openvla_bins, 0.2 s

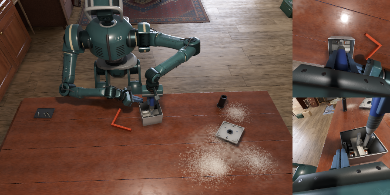R -36 17 1319, 82 21 53, 22 74 -64, 3. L 33 27 1198, 1 65 76, -100 2 -1, 29. Base. Camera 1121, -1 -64 -77

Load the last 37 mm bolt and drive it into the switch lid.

128 128 128 128 128 128 15 128 128 128 128 128 128 0 128 128 128
